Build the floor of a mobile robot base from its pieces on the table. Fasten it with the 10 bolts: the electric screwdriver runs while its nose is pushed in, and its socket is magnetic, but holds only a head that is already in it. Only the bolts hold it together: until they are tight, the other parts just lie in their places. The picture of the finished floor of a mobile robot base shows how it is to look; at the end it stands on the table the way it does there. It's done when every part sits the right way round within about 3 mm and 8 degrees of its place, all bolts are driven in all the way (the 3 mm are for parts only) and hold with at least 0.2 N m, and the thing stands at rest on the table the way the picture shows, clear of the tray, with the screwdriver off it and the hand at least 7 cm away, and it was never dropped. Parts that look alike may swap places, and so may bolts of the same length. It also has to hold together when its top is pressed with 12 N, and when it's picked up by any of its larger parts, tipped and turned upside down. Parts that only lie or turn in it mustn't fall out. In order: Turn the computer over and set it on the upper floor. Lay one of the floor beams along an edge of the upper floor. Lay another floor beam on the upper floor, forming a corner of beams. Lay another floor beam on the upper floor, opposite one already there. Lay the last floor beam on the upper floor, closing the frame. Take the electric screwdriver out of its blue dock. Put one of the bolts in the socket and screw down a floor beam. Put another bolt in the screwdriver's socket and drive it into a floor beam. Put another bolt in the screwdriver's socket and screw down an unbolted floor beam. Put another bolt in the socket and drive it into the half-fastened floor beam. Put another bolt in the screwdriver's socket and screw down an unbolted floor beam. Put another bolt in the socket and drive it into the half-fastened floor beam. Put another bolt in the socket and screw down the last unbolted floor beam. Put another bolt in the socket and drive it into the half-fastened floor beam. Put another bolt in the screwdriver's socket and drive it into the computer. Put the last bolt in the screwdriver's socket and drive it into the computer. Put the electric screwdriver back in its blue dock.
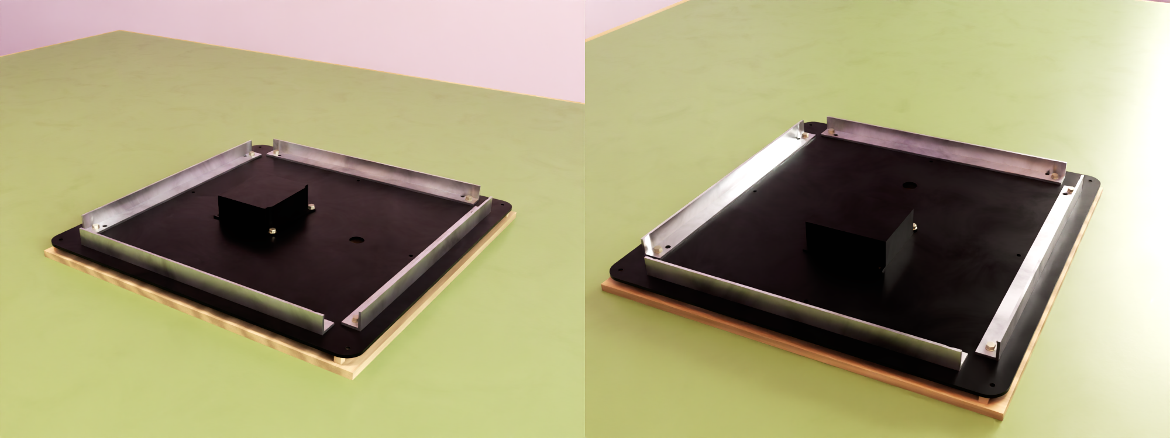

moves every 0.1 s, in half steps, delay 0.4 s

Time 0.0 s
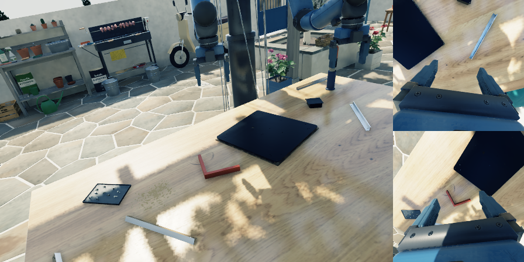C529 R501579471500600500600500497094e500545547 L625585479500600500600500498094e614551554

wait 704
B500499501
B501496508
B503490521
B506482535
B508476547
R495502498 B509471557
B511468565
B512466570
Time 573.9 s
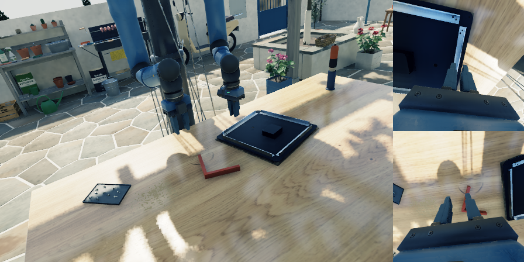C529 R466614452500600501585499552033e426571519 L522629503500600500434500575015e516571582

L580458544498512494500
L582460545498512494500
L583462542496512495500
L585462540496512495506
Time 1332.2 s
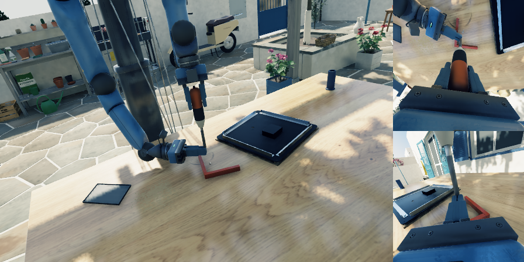C529 R486631440598500481481499402002e393568486 L485586437504597476599499511038e475565522

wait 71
R498498501500500500514
R498500501500500500507
hold
hold
R501500502500500500497
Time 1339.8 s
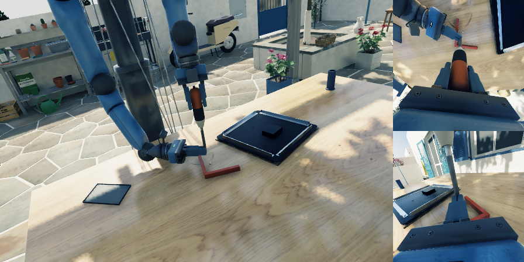C529 R486631440598500481481499402002e392568486 L485586437503597476599499511038e475565522

hold
R500498500
R492498501500500500497 L501490502
R481498505 L503480503
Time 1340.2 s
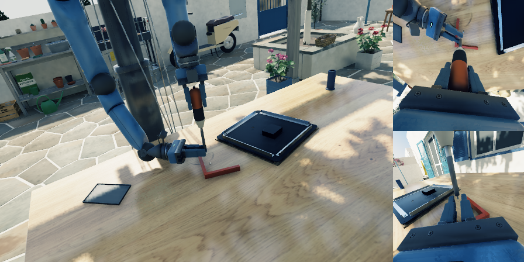C529 R486631440598500481481499402007e393568486 L485586437503597476599500511038e475565522

R478498514488494502500 L519478512500494500500
R483494523468484505500 L546488528500486500500
R496490529451474507500 L569500543500478500500
R513486531439466509500 L580506552500474500500
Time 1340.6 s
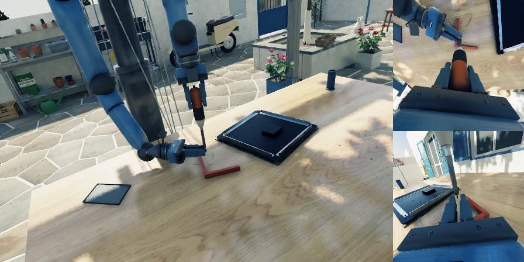C529 R485631440598500481481499402012e392568486 L486585437503597476599500511038e475565522

R522488532433462509500 L586510554500474500500
R522492532431462508500 L587510553502474499500
R518496532431462504500 L585510552501474497500
R515496531433460503500 L583510553499474498500
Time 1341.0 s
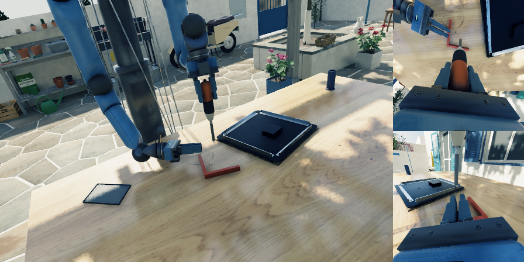C529 R483629446600502499500465406009e389569488 L499584446506597477597500526038e479567527

R510500528434458500500 L584512555500474500500
R510502526434456499500 L586510554502474499500
R507504525435456498500 L586510554502474499500
R504506524437456495500 L586510554499472498500
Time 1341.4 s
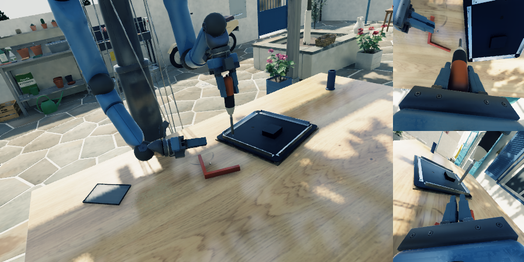C529 R487628453596513525526424441009e392568484 L519587458511597478589500545038e481568534

R503510520436454493500 L575516547499476498500
R502512516438452493500 L559524538502482499500
R498512513440450492500 L539526524502488499500
R498514511442450491500 L516522509500494500500
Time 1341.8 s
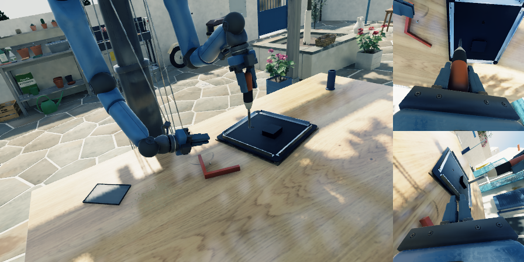C529 R489629458584529546534406496009e395567481 L538590470515597481578500562038e484569537

R498516507441448489500 L503514501
R498516505443446491500
R496516501446444492500
R495516498448444491500
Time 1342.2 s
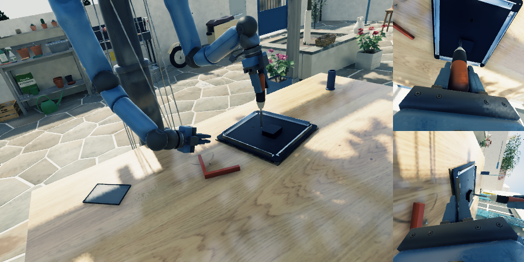C529 R489632461567548556519416550009e400565478 L547596476517597483572500570038e485569539

R495516493448442491500
R494518489449440493500
R495514485451438494500
R496512482452438496500
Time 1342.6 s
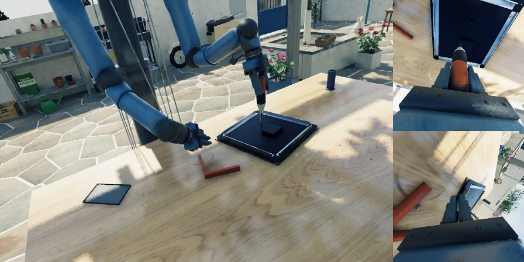C529 R488636462549566557488440579009e404563476 L547597476517597483572499570038e485569539

R497510480453438498500
R496510478456436501500
R497510474456434503500
R500508470457434505500
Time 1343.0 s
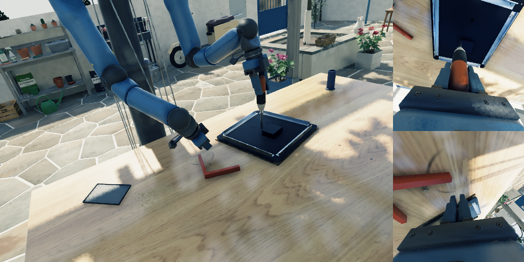C529 R487640459529584546447474580009e410561476 L547597475517597483572499570038e485569539

R502506470460438506500
R502502471464444507500
R503500478472458506500
R502500487482474504500
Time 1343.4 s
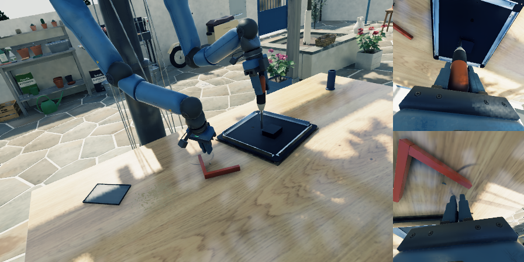C529 R487642452508597521410498543009e417559478 L547597475517597483572499570038e485569539

R500500494491486503500
hold
hold
hold
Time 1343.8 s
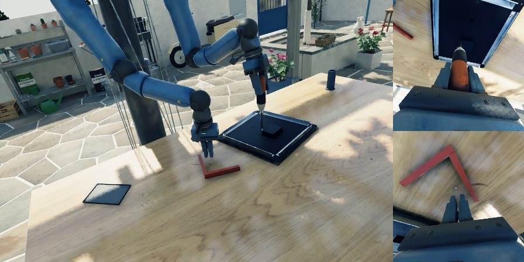C529 R488643447500600501401499512009e420558480 L547597476517597483572500570038e485569539

hold
hold
hold
hold
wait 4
